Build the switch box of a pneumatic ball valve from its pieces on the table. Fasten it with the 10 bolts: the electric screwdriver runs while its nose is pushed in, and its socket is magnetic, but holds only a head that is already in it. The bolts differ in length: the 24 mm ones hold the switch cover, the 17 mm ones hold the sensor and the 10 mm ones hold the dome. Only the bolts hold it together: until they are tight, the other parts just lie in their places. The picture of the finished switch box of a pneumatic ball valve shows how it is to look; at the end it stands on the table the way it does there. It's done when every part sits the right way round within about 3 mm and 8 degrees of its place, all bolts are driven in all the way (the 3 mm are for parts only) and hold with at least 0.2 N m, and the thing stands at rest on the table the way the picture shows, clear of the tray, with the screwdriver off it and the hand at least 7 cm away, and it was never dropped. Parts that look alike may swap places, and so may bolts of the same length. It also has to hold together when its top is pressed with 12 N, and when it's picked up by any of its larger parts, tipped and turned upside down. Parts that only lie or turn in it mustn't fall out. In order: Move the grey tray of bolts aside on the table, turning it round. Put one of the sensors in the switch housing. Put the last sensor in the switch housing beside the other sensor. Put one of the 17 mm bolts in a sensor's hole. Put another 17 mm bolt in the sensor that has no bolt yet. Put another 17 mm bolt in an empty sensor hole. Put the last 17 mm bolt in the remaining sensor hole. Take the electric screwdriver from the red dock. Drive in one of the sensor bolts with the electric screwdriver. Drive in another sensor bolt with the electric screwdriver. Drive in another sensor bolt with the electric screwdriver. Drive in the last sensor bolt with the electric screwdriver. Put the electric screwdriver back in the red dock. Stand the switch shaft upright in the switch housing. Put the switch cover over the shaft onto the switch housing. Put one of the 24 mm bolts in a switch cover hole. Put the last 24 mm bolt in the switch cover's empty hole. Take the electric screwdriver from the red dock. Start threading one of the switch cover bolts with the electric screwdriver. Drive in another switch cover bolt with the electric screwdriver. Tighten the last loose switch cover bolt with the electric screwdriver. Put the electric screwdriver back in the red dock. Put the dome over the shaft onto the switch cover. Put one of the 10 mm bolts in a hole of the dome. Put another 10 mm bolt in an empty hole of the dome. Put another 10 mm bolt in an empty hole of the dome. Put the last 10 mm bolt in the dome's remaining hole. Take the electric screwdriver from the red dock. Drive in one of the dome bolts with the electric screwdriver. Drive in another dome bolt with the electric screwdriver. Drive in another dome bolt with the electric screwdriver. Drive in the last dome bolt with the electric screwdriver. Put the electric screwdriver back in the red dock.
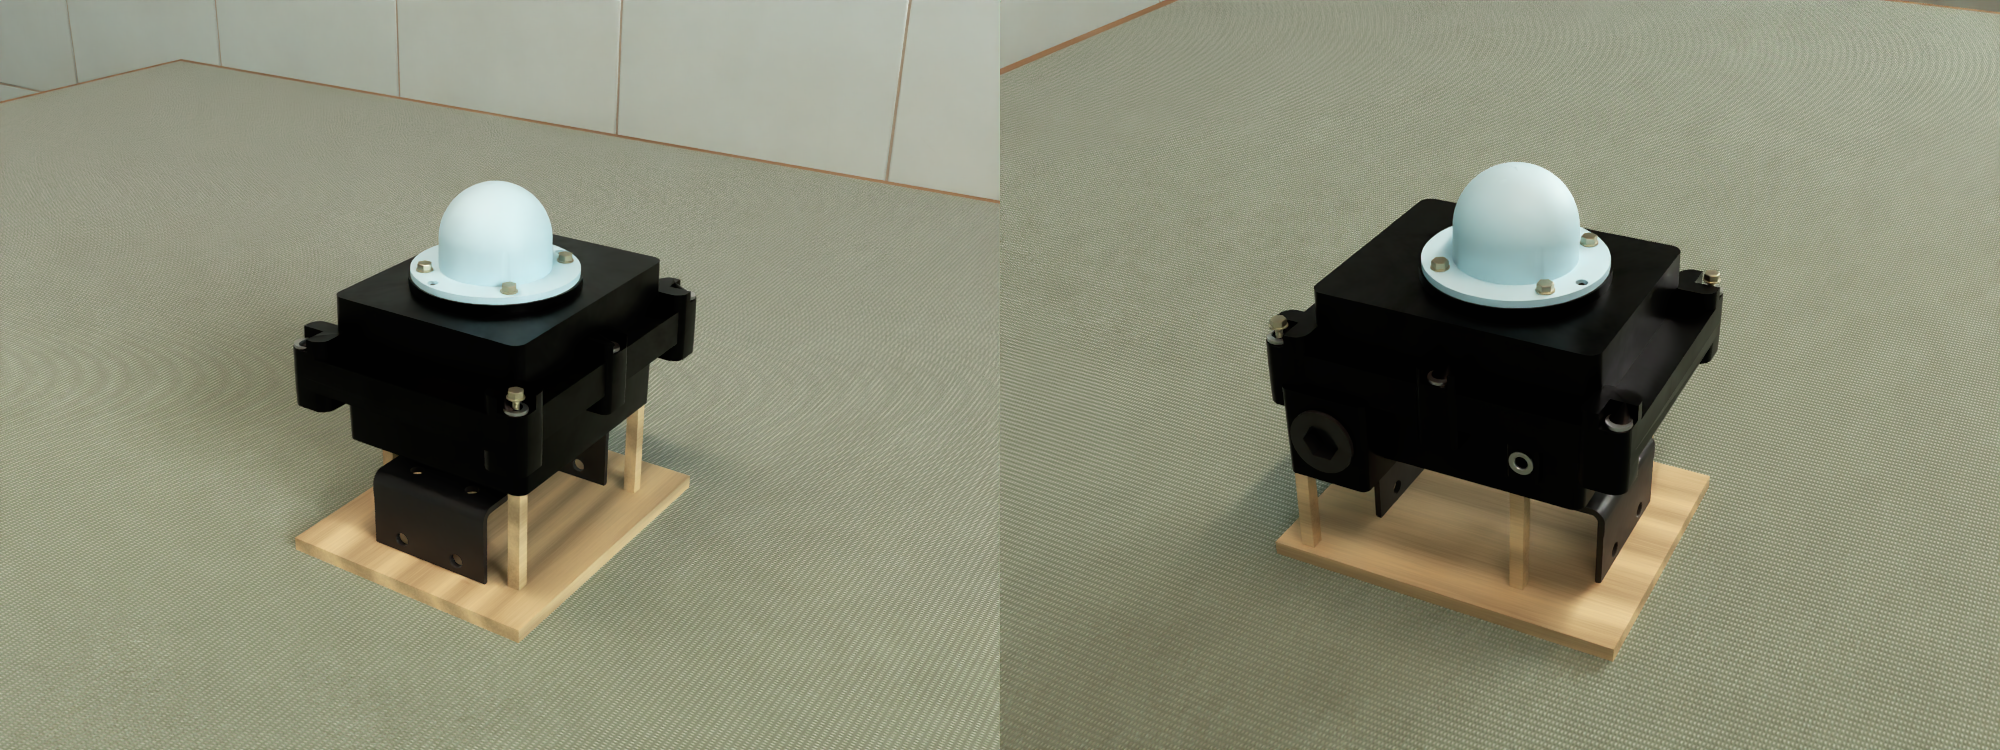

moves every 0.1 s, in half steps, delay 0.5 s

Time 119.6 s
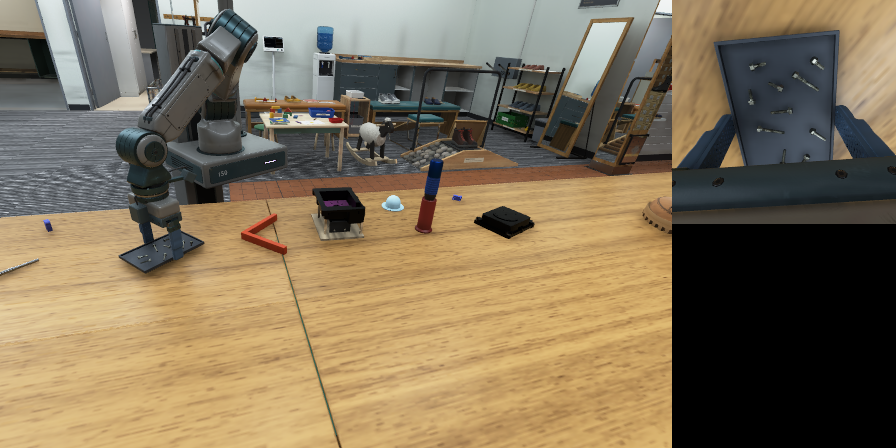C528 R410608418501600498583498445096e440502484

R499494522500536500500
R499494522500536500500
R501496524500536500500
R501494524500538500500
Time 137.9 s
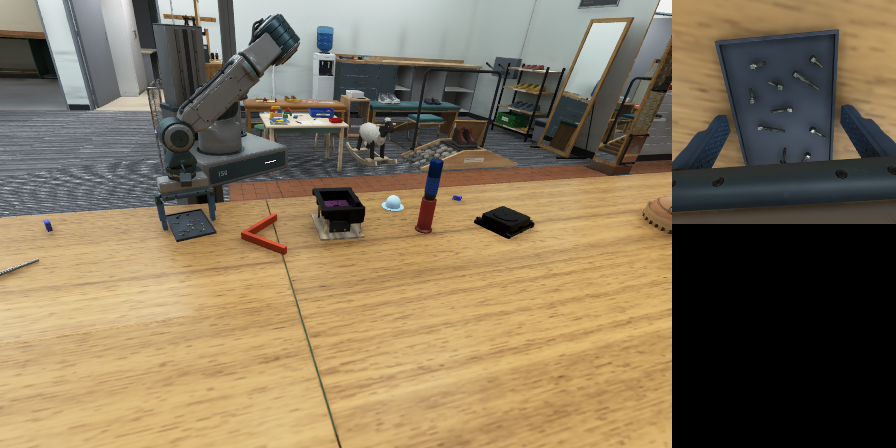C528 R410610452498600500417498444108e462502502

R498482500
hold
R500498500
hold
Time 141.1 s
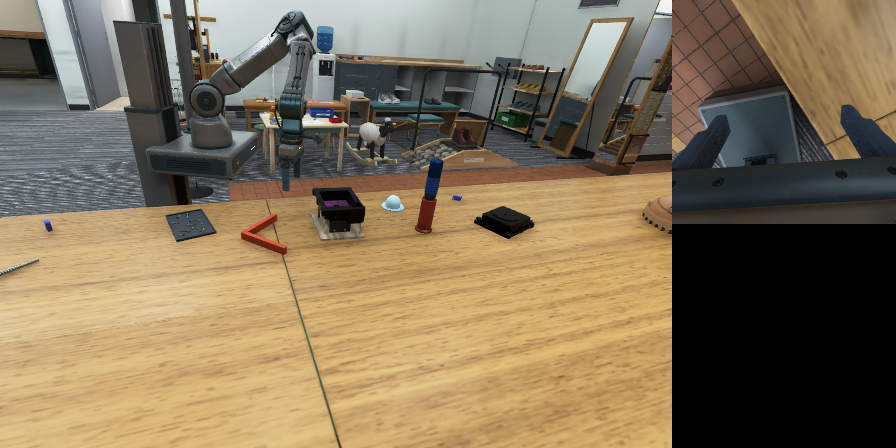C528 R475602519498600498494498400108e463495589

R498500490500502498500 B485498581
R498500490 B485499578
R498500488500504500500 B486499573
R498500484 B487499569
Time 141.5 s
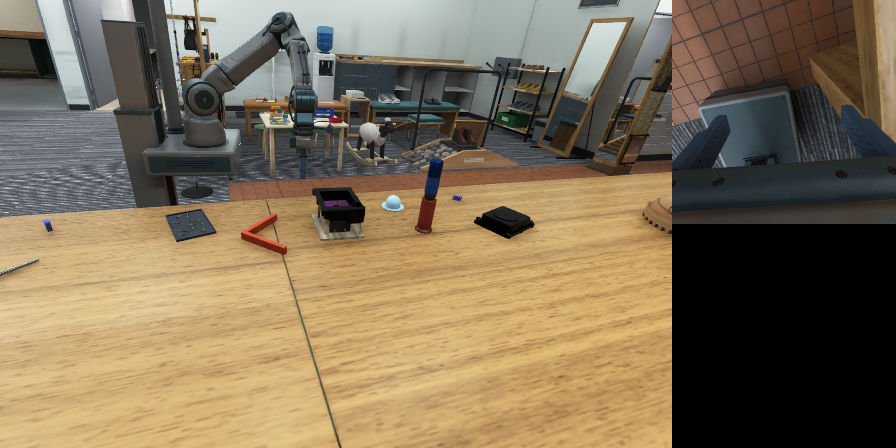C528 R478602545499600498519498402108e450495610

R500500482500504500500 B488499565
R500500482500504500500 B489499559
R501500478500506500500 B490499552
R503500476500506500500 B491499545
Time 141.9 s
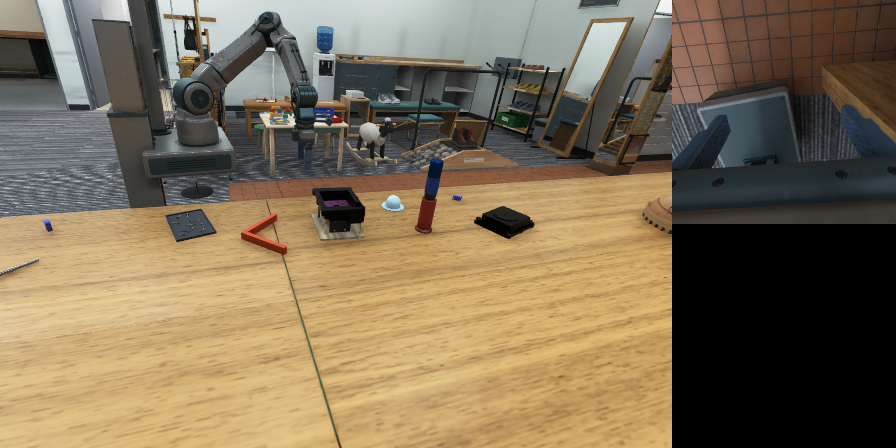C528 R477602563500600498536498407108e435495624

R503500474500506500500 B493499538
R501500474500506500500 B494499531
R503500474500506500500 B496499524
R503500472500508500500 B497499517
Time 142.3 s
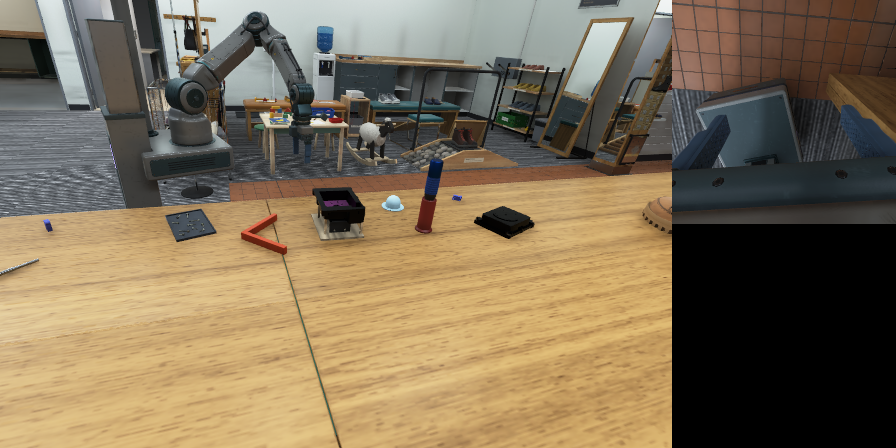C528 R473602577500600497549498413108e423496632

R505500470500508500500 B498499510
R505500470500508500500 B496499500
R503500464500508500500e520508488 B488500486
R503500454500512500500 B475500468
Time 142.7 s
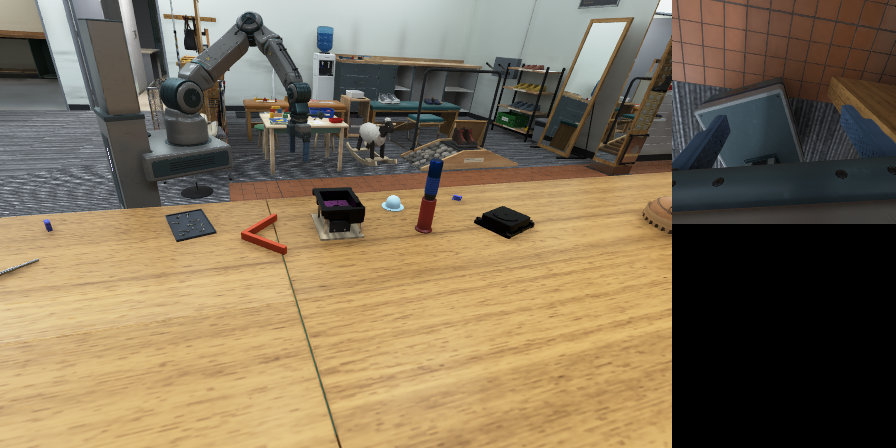C528 R470602581500600498553498415108e417496634

R504498438500514500500 B461501449
R502498428500516500500 B450503433
R498500430500516500500 B442504422
R493500444500514500500 B437505418
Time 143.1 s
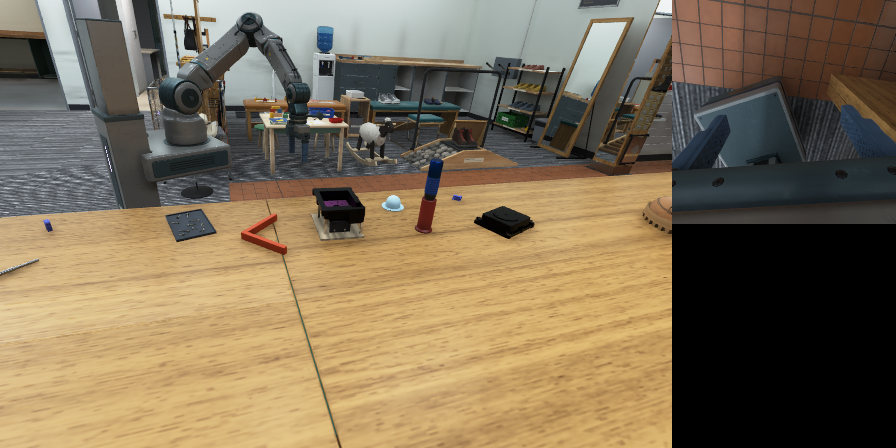C528 R469602575500600497549498413108e419497630

R493498466500508498500 B437505420
R494498486 B440505423
R500500506 B446504432
R507500524500496500500 B456504445
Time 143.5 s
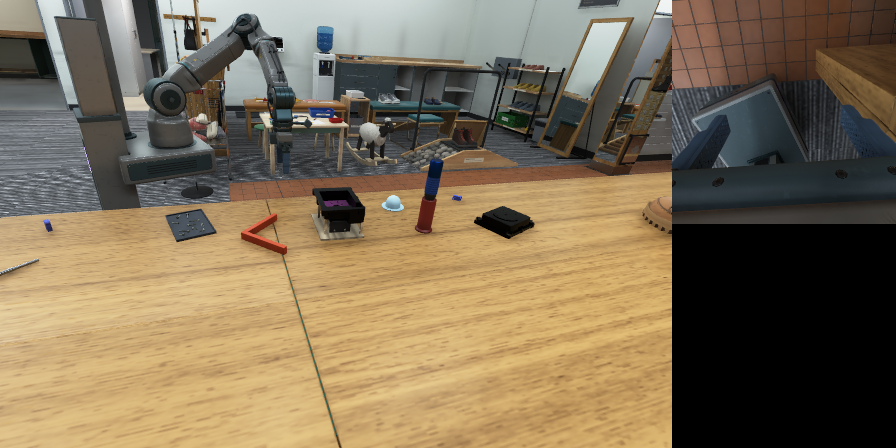C528 R450602525499600498521498402108e420499600

R515500540500490500500 B468503461
R523500553500486502500 B482502480
R526502563500484502500e485498552
R525500561500486500500
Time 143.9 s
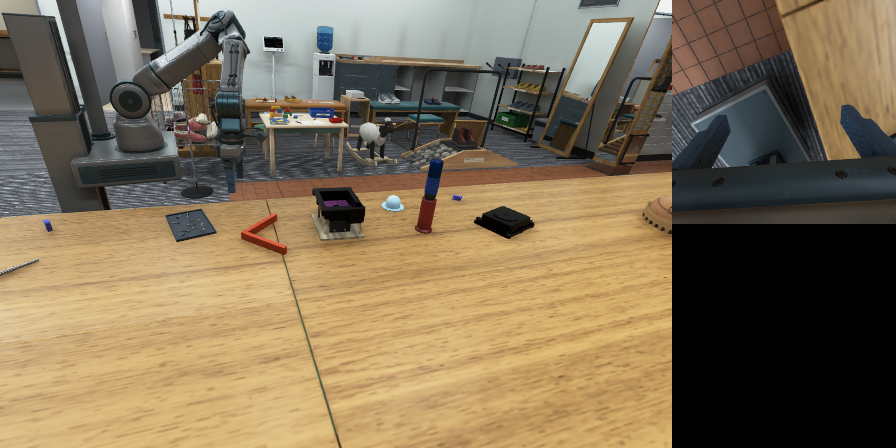C528 R423602493499600498501498400108e407499568

R517500544500490500500
R508498520500494500500
R502500504
R500502500500500500500
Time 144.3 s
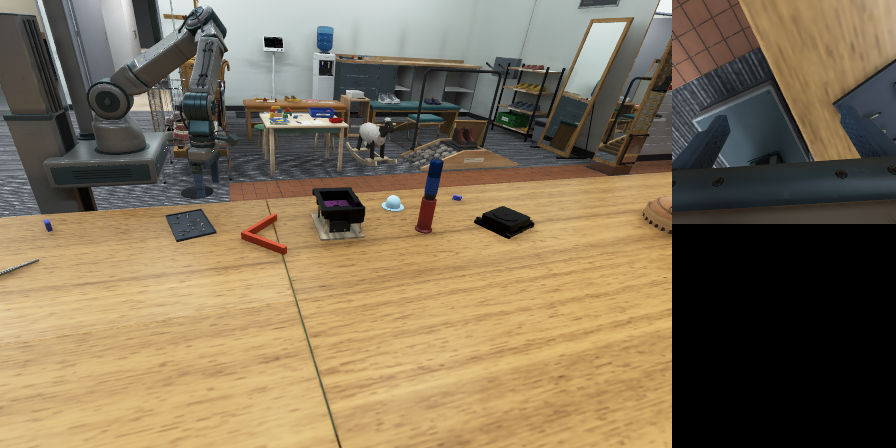C528 R414601491499600498501498400108e398497565

hold
hold
hold
hold
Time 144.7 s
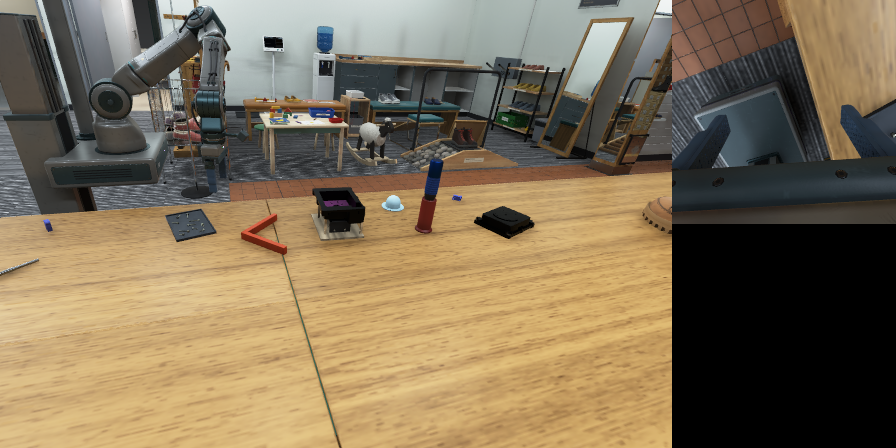C528 R417601498499600498507498400108e396497570

B500500500
hold
hold
hold
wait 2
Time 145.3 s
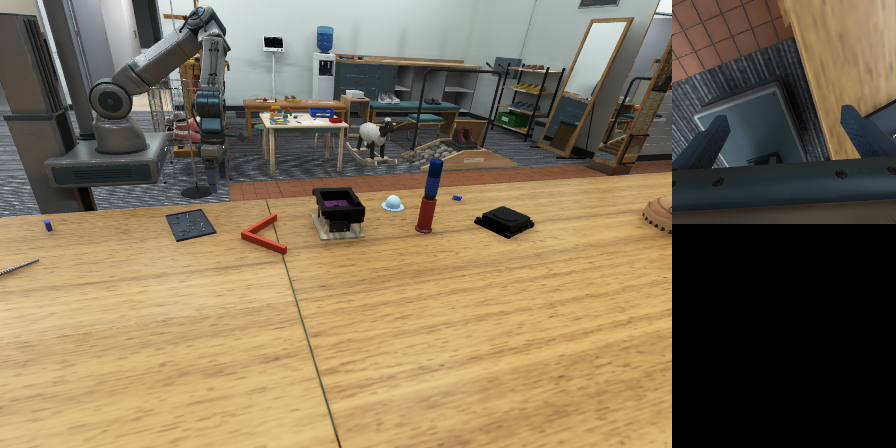C528 R417602498499600498507498400108e396497570

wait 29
R496500498
R488498492504498502500
R474494479510494504500
R457492465516490506500
R441490455522486509500
R429490448526484509500
R425490444530484505500
R423492442532484501500e507502388
R421492442530484497496
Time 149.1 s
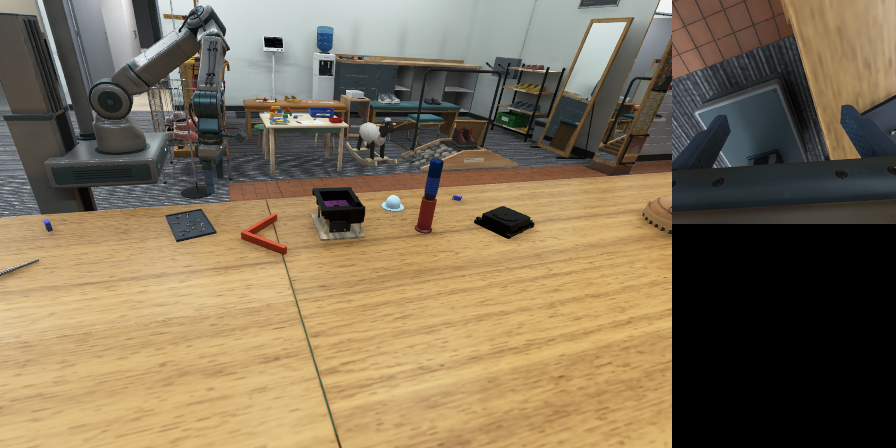C528 R413601495497600502509502400108e397495563

R419496444530484493500
R419496444530484489490
R421496444528484485500
R423494442524486481485
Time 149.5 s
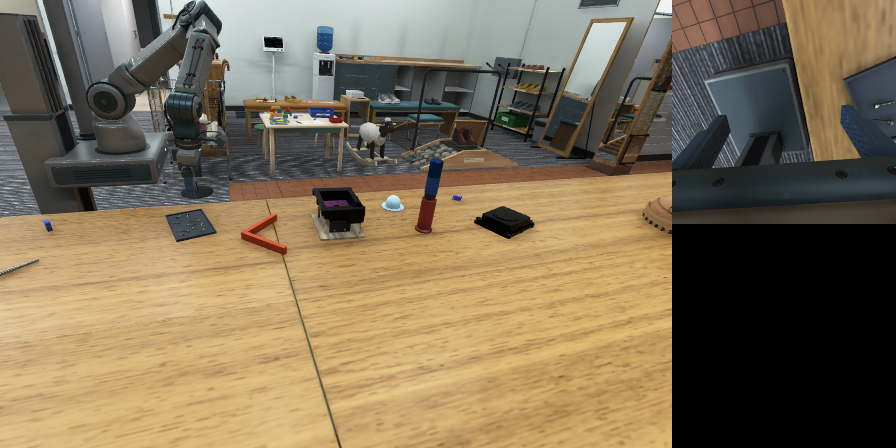C528 R397599483491597523521524405108e399494542

R423496442523486479500
R423498442521488476486e457524391
R421500442519488472500
R419502440515490470486
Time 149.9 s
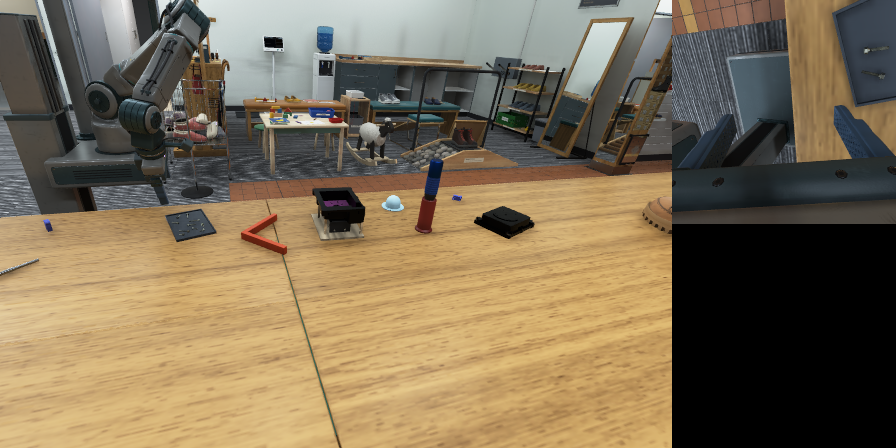C528 R381599471495591542534541415095e395496518

R419504442513490468500
R423506444509490468491
R423506442505492466500
R423506440501494466497
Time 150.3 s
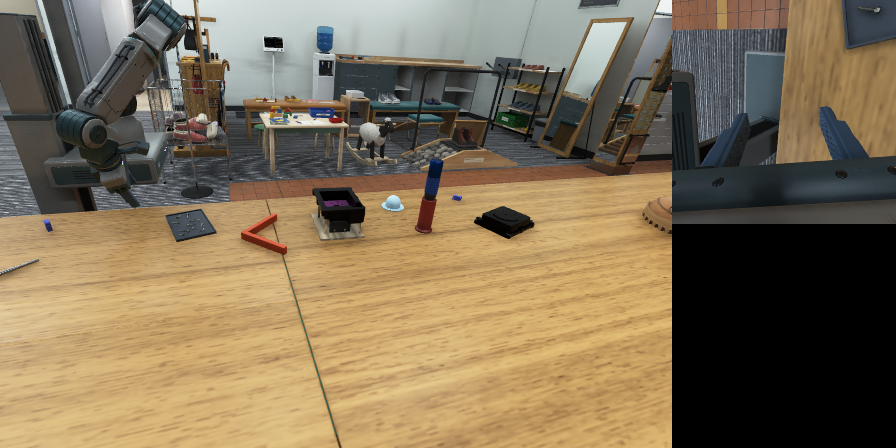C528 R366598459505583555549546426066e386500495

R421508440497494466500e416532432
R427508444493494468500
R433506450491496470500
R445504461493498476500
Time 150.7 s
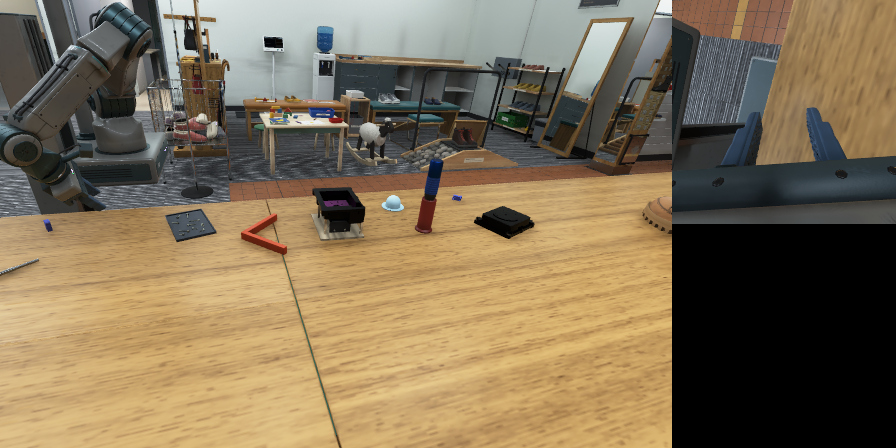C528 R350599447519577561564538433043e370505476

R461506473494498484500
R480506484496498492500
R492502494498500496500
hold
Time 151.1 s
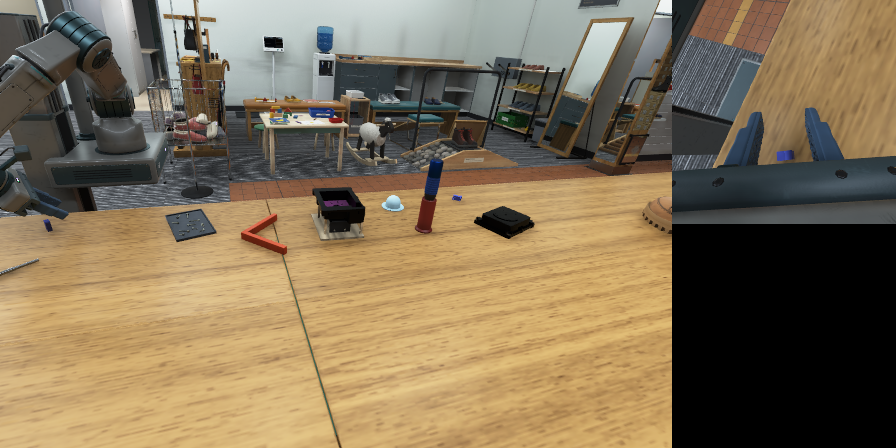C528 R336600437533573560572522435040e353511463

hold
hold
hold
hold
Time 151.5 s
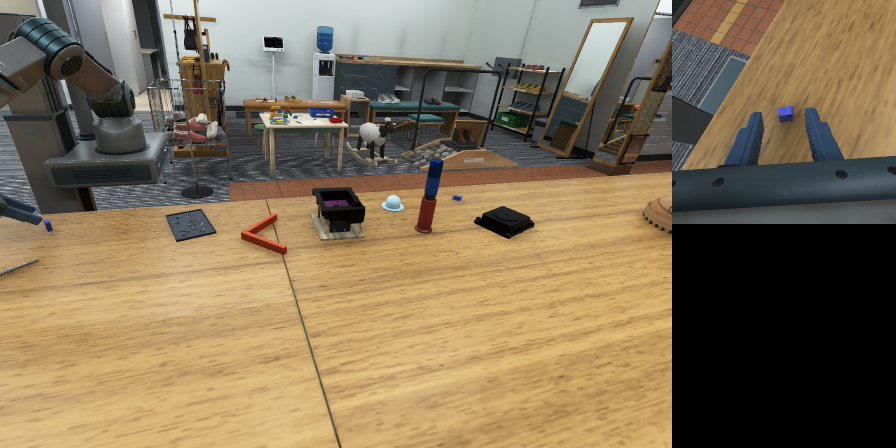C528 R329601432540571558575512435040e346513460

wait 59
R500500500500500500497
R502504504
R504510508500500500495
R506518512
R506522512
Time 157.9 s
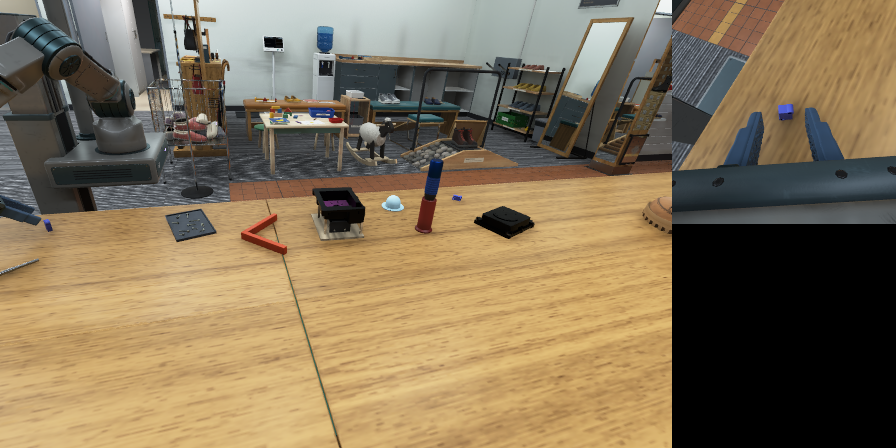C528 R329601432540571558575512435040e346513460

R504526510
R504524508
R502520504
R502512502500500500503
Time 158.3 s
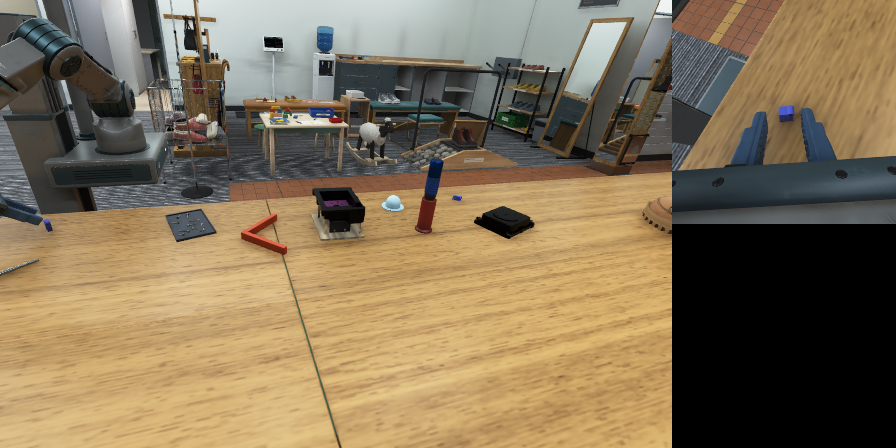C528 R329603433540571558575512435032e346514460

hold
hold
R500498500500500500495
hold
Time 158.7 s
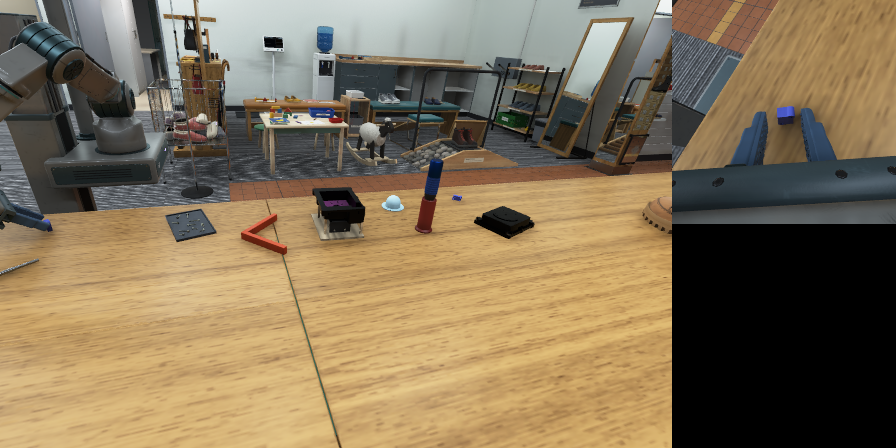C528 R330608435540571558575512435032e347516459

R500500500
hold
hold
hold
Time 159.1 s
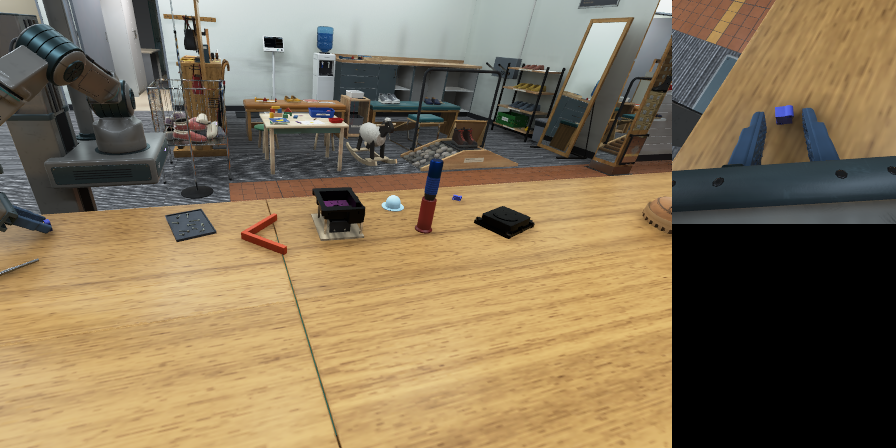C528 R330608435540571558575512435030e347516459

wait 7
R500500500498500500494
hold
R500498500500500500494
hold
R500500500500500500494
hold
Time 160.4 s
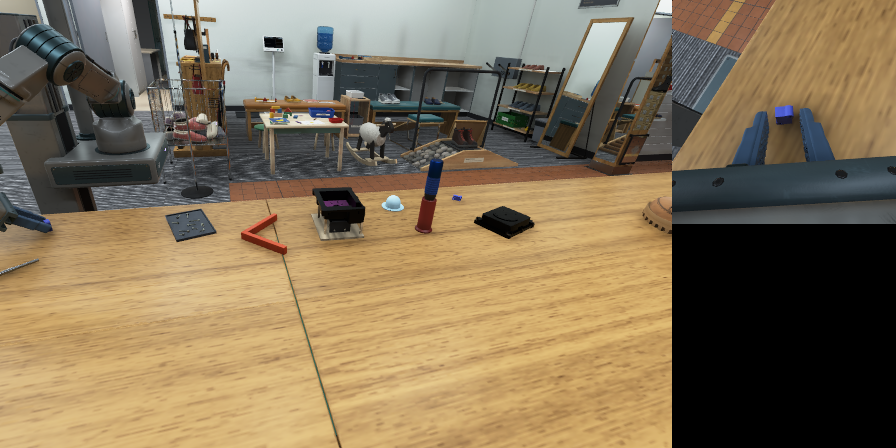C528 R330608435540571558575512435028e347516459

hold
hold
R500500500500500500494
hold
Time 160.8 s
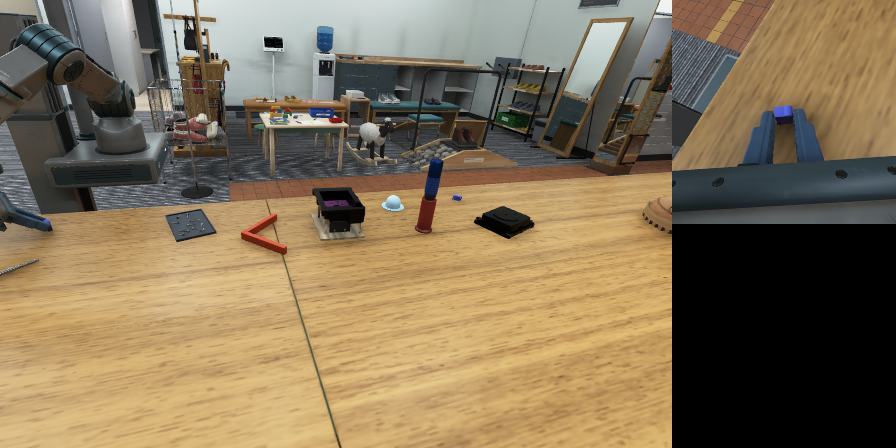C528 R330608435540571558575511435016e347516459

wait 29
R502496500
R506492500498498502500
R516488496494494506500
R532488493486490510500
R552490485478484513500e563470538
R567492480472480517500
R575496476466476519500
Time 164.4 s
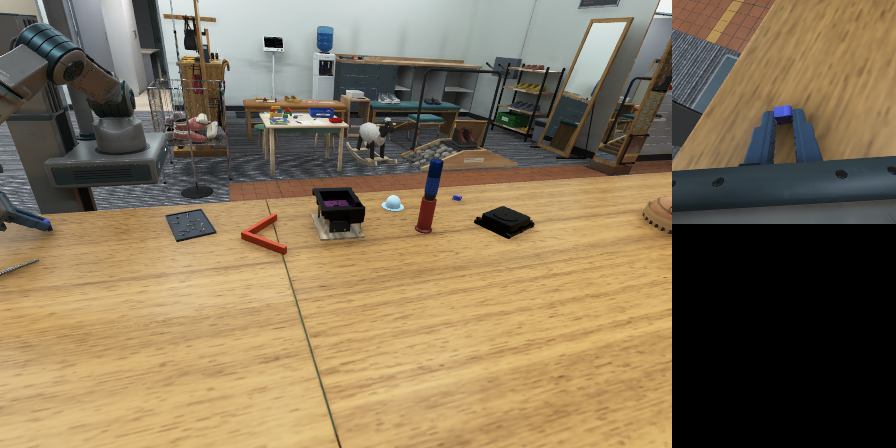C528 R331607435540571558575511435016e348515460

R579498476464476519500
R581498476462476519500
R583500476458476519500
R585500476456474519500
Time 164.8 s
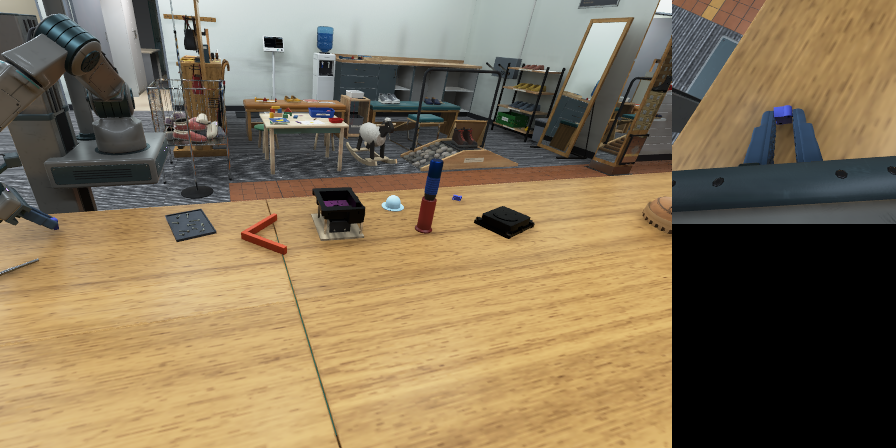C528 R340605432527582551580510441016e359509467

R589498474454474517500
R591500472454476515500
R591500472452476513500e564498582
R589502472450474513500
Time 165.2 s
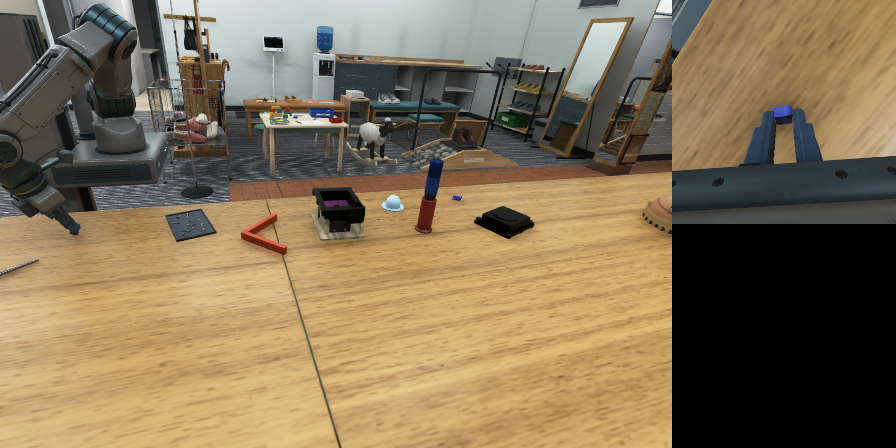C528 R357605428508595529588507454016e374503480

R591504474450474511500
R591504474448476509500
R591504474448478507500
R593502474448478505500
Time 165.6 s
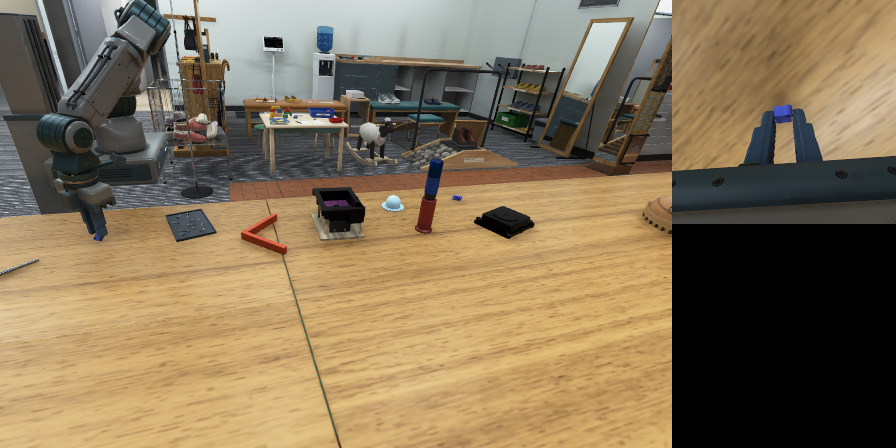C528 R377605422494600493595503471016e387500497

R591502474450478503500
R581502476454480501500
R564508482462482499500
R544512487474488499500
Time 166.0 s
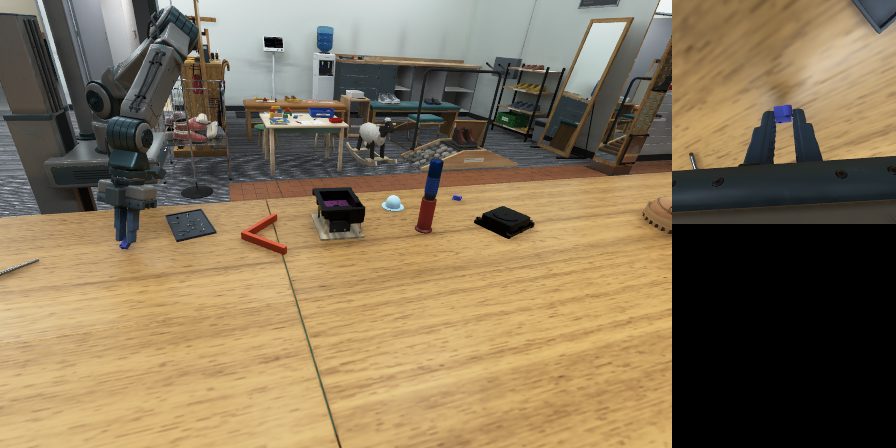C528 R394606418492592461599502484016e398503512

R526514493484494500500
R512512496
R502510498498498500500
hold
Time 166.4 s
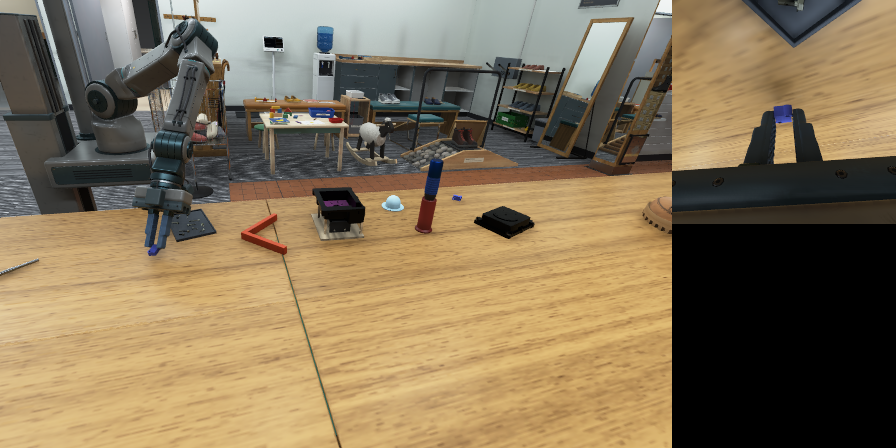C528 R410607414499575434600500498016e404509520

hold
hold
hold
hold
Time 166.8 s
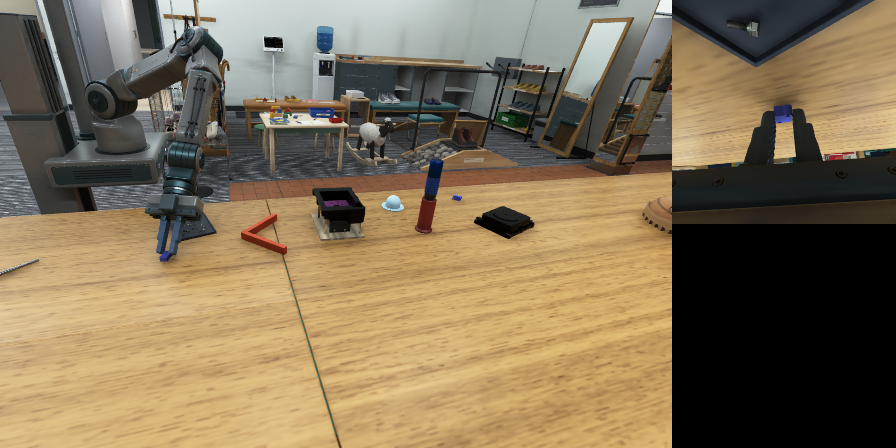C528 R413609413501570429600500501016e406512520

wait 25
R500502500
R500504500
R500506500
R500508500
R500508500
R500498500
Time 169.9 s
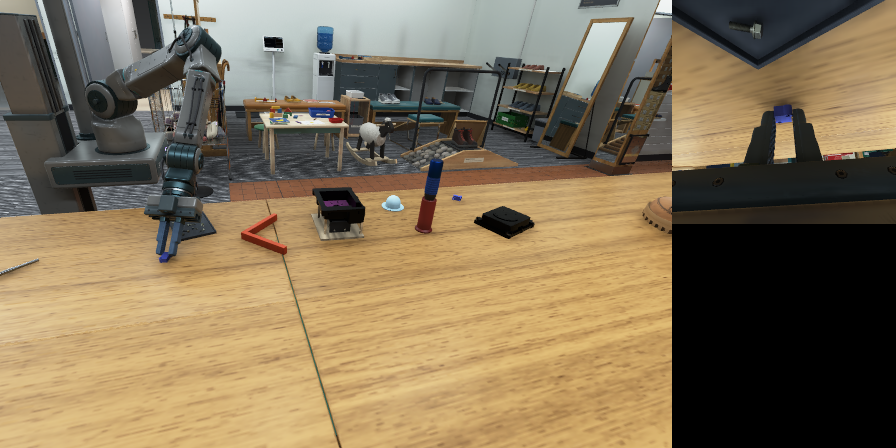C528 R413610413501570429600500502016e405511520

R500498500
hold
R500500500
hold
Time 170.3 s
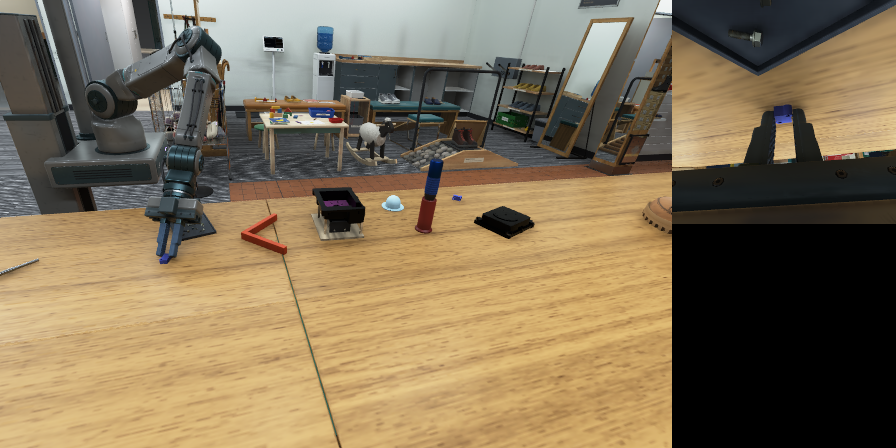C528 R413610413501570428600500502016e406512519

hold
hold
hold
hold
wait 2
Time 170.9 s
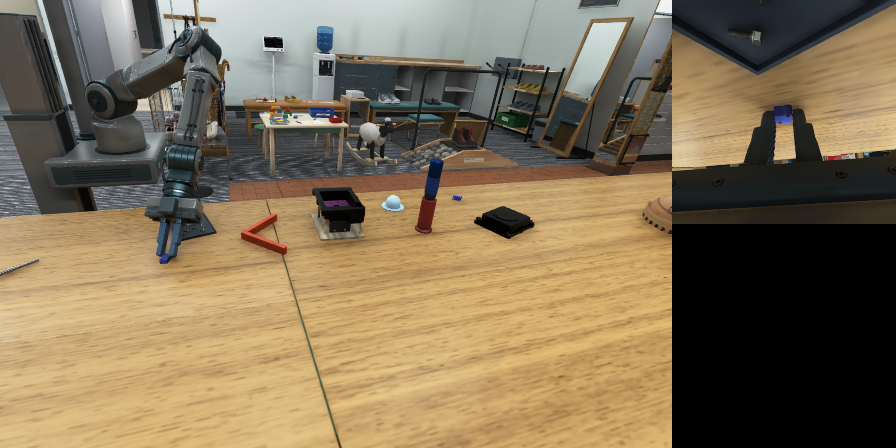C528 R413610413501570429600500502016e406512519

hold
hold
R500500500500500500516
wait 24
R500496500
R500492500500498500500
R500486500506492500500
R498484500512482500500
R496482498520470502500
R498482500526460505504
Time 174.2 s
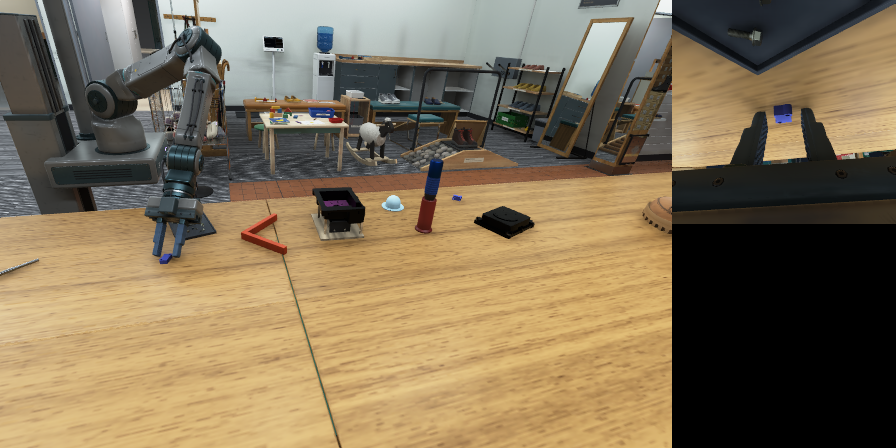C528 R413610413501570429600500502032e406512519

R500484500532452507500
R500486500534446509503
R498490500534444513500
R498494502532444517505
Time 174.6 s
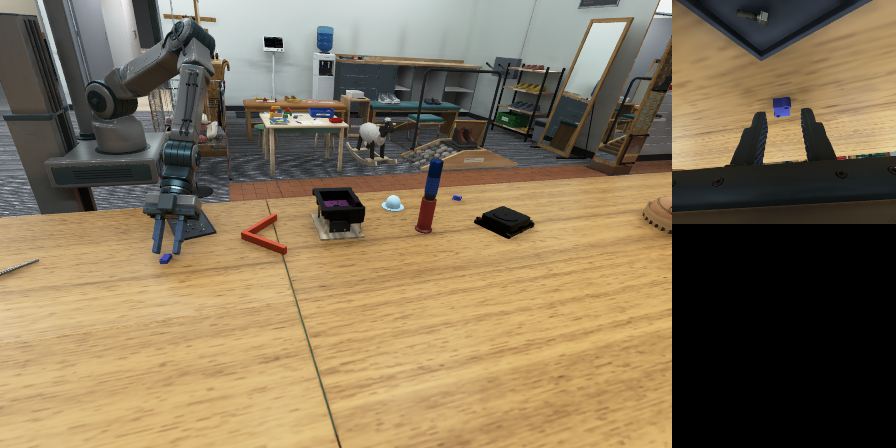C528 R413608413507574433600500510032e396501510

R500498502532444519500
R498502500530446521504
R498504500527446525500
R498508502523446527500
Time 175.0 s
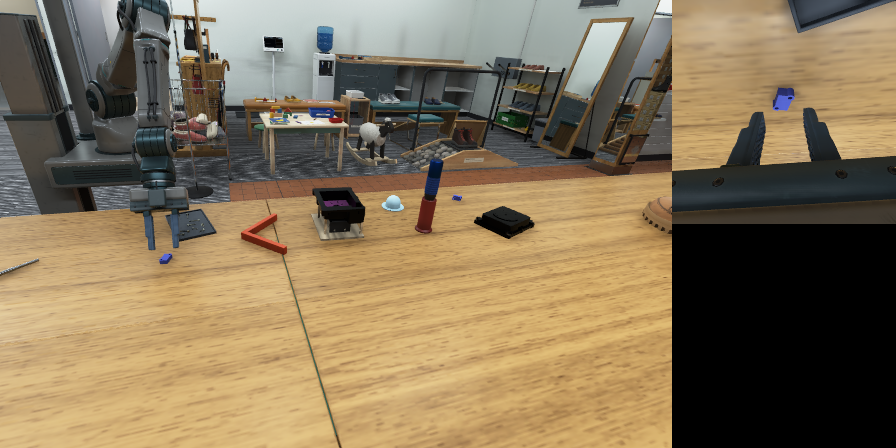C528 R412604413522588458588500547037e376491494

R498510502519452526500
R498510500515460524500
R500508500510470518500
R500508500506480510500
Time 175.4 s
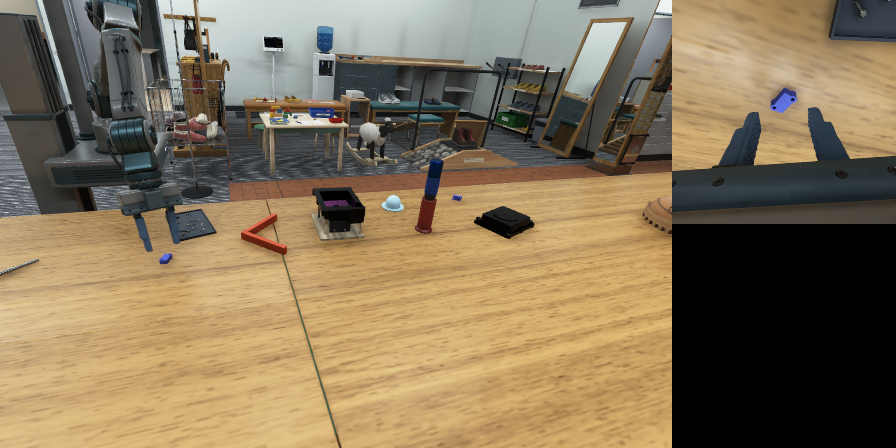C528 R412604413520596483568499574046e371496484

R498504500502490504500
R498502500
hold
hold
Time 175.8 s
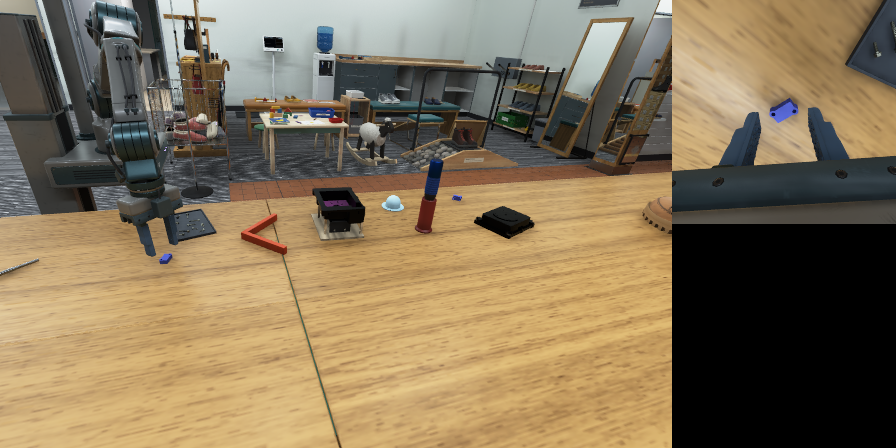C528 R411605413505600500541498591046e374504480

hold
hold
hold
hold
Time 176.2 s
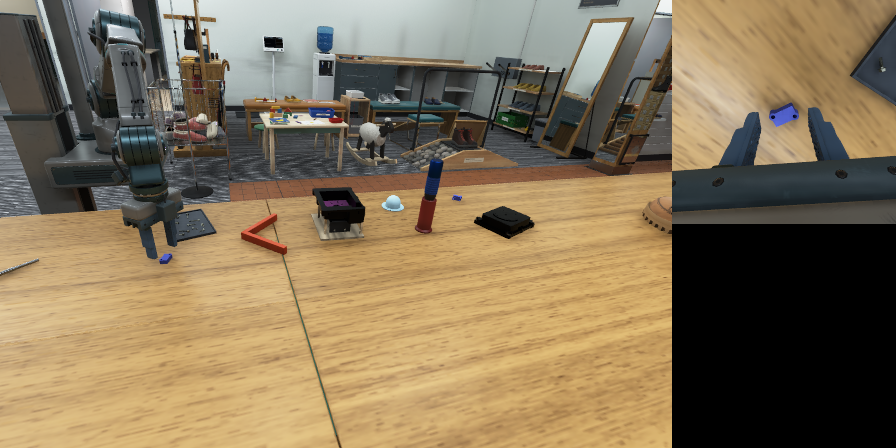C528 R411606413502600501535498594046e375505479

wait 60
R500502500
R500504500500500500503
R502510500
R502514500500500500494
R500518500
R500518500
R500514500
R500510500
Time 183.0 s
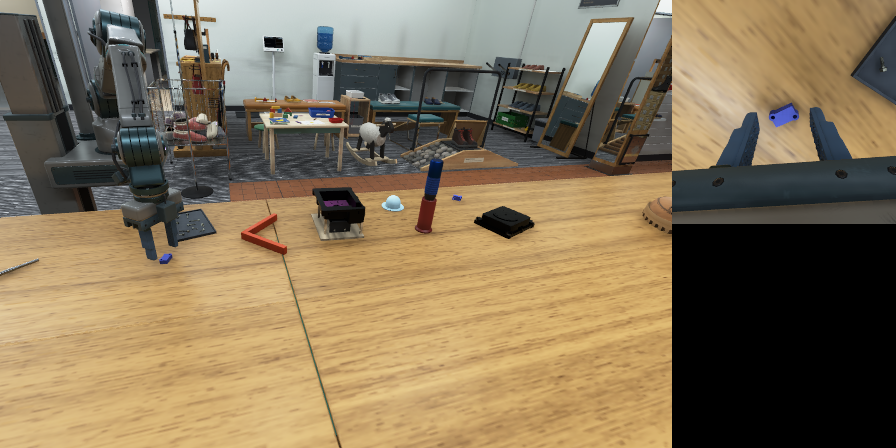C528 R411608413502600501535498594049e375506479

hold
hold
hold
hold
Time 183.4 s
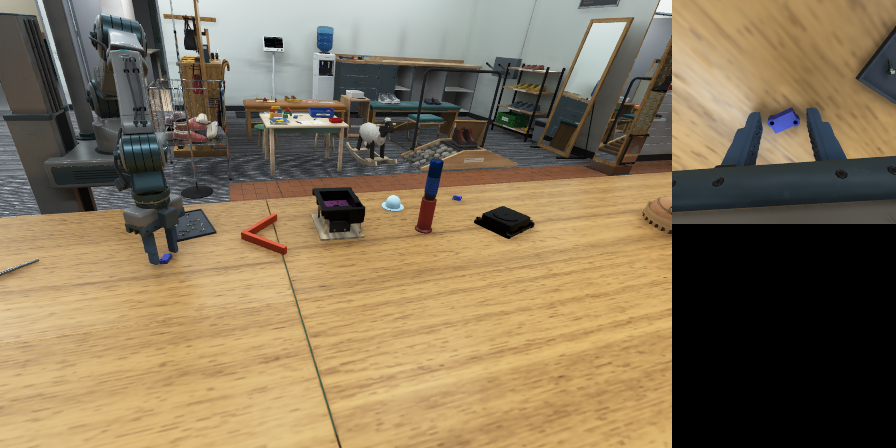C528 R412611413502600501535498594043e376508478

hold
hold
hold
R500500500500500500494
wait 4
R500500500500500500494
hold
R500500500500500500494
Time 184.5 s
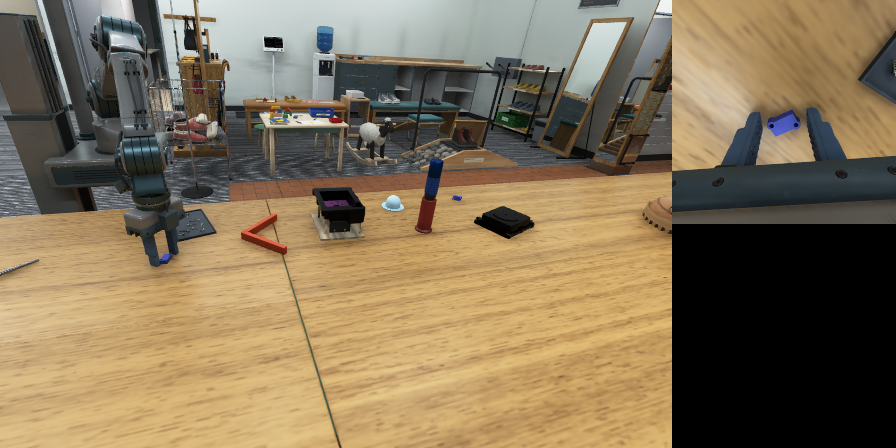C528 R411611413502600501535498594037e376508478

hold
hold
hold
hold
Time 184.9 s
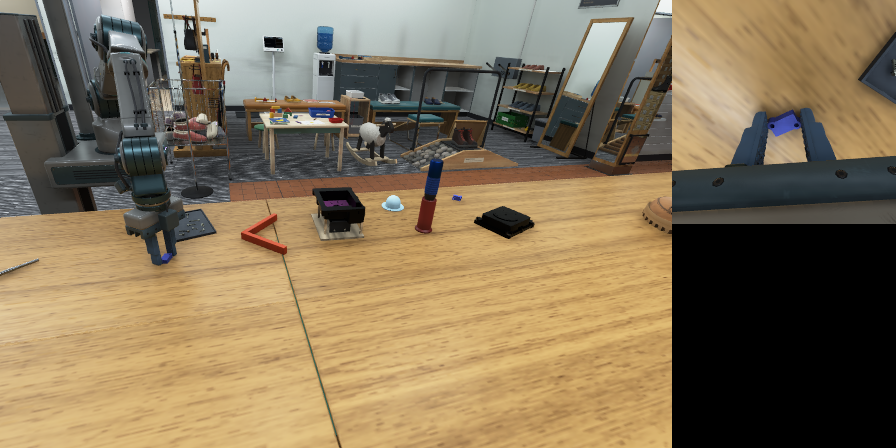C528 R411611413502600501535498594031e376508478

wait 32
R500498500
R500494500
R500486500
R500476500
R500462500
R500444500
R500430500
R500422502
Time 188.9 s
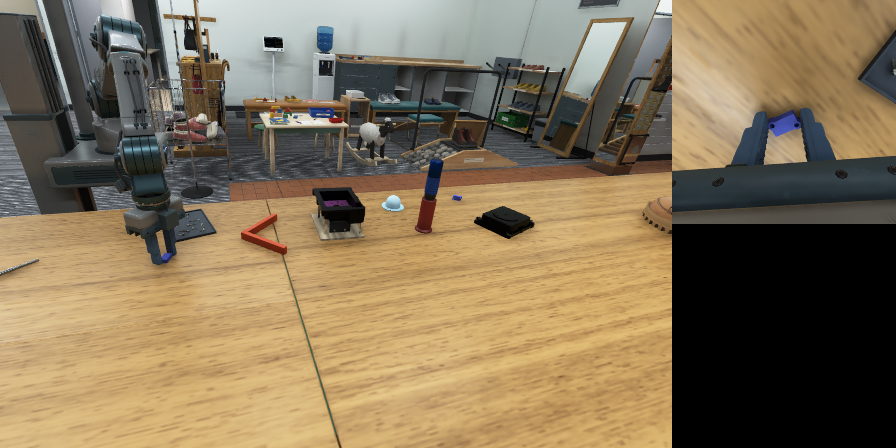C528 R411610413502600501535498594031e375508478

R502424502
R502432502
R500450502
R500466500
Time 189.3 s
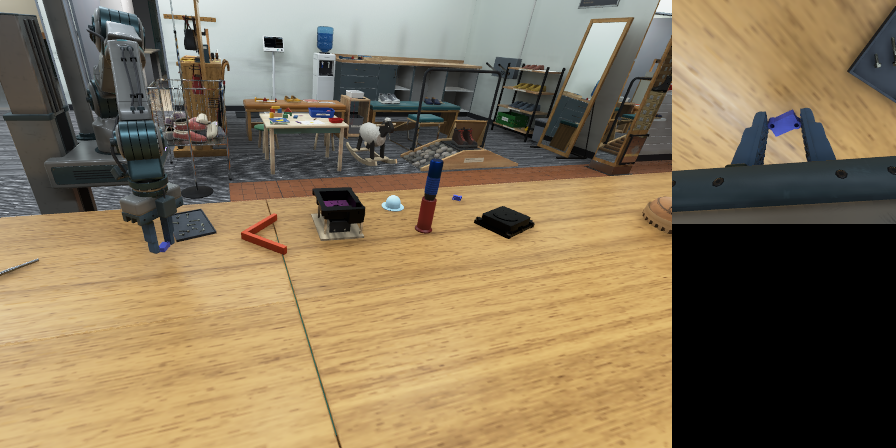C528 R411600413502600501535498594031e374502480

R500480500
hold
hold
hold
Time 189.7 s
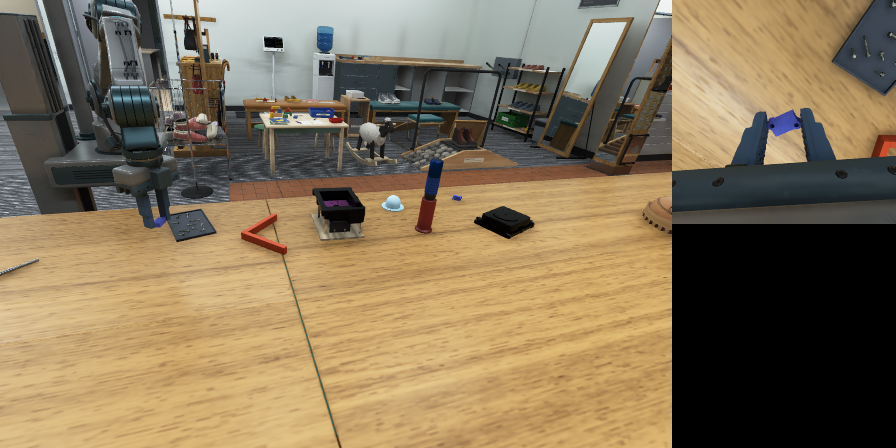C528 R412586413502600501535498594031e372497484

hold
hold
hold
hold
